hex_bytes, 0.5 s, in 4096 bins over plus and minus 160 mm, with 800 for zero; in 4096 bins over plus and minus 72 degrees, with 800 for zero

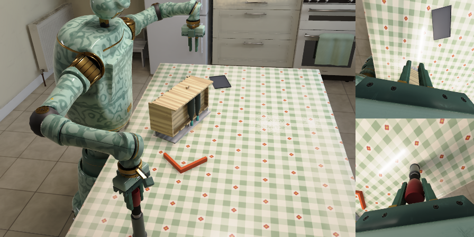R -161 804 802, 0 100 1, -58 0 -82, 36. L 54 710 1777, 0 100 0, 96 0 -29, 20. Base. Camera 1723, -2 54 84, 100 4 0

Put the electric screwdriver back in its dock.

7FF80A8198008008006F6800800800800800800D23800800800
